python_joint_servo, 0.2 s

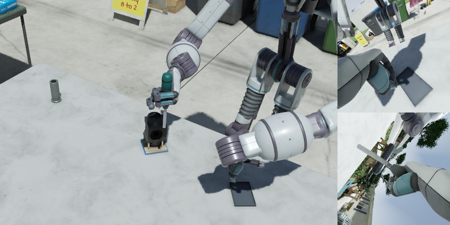R joints 36 19 -43 103 -19 -28 -39, 788 26 329, 98 -20 1, 19 98 4, 0, tips 48 76 129, 29 48 84, 8 47 83. L joints 60 44 -69 73 99 -95 -117, 586 301 56, -3 3 -100, 79 61 -1, 0, tips 25 -51 133, 28 -66 135, 9 -56 79. Torso joints 564. Base. Camera 1482 913 1112, -54 -59 -60, -76 64 5
right.servo_j([0.627, 0.339, -0.745, 1.805, -0.338, -0.487, -0.679])
right.gripper.move(0.000)
right.move_thumb(0.048, 0.076, 0.129)
right.move_index(0.029, 0.048, 0.084)
right.move_middle(0.008, 0.047, 0.083)
left.servo_j([1.042, 0.761, -1.206, 1.282, 1.723, -1.653, -2.037])
left.gripper.move(0.000)
left.move_thumb(0.025, -0.051, 0.133)
left.move_index(0.028, -0.066, 0.135)
left.move_middle(0.009, -0.056, 0.079)
torso.move(0.564)
base.move(0.000, 0.000, 0.000)

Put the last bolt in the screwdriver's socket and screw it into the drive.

right.servo_j([0.652, 0.308, -0.762, 1.768, -0.328, -0.487, -0.682])
right.move_thumb(0.047, 0.079, 0.126)
right.move_index(0.030, 0.055, 0.073)
right.move_middle(0.008, 0.055, 0.073)
left.servo_j([1.026, 0.766, -1.171, 1.287, 1.753, -1.590, -1.890])
left.move_thumb(0.026, -0.055, 0.131)
left.move_index(0.029, -0.063, 0.133)
